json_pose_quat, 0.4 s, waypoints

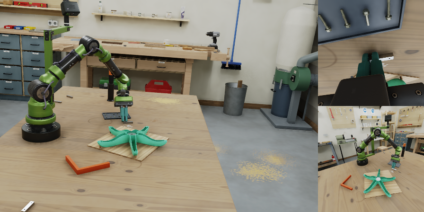R 357 245 18, 14 -44 -88, 95 30 0, 6. Camera 527 -1404 626, 1 95 -30, 100 2 7
{"arm": {"position": [0.357, 0.245, 0.018], "rotation": [0.194, 0.572, 0.784, -0.141], "gripper": 0.006}}

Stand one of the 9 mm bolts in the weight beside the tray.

{"arm": {"gripper": 0.021}}
